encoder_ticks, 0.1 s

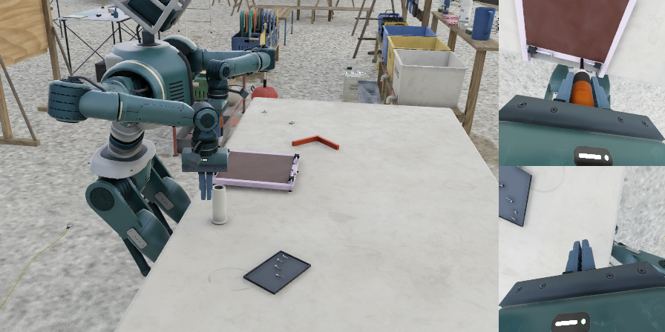R joints 24 105 -30 128 -82 77 -70, 300 -399 152, 0 0 -100, -99 -17 0, 3. L joints 90 21 -86 136 -87 93 115, 237 40 159, -1 0 -100, -1 -100 0, 30. Torso joints 336. Base. Camera 584 -1502 738, -14 90 -41, 99 16 1
2319,3246,1707,3507,1114,2927,1256,3,3067,2284,1072,3593,1058,3104,3352,30,336,0,0,2048

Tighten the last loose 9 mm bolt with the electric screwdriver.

2319,3246,1706,3507,1114,2927,1257,6,3033,2282,1097,3594,1044,3136,3353,0,336,0,0,2048
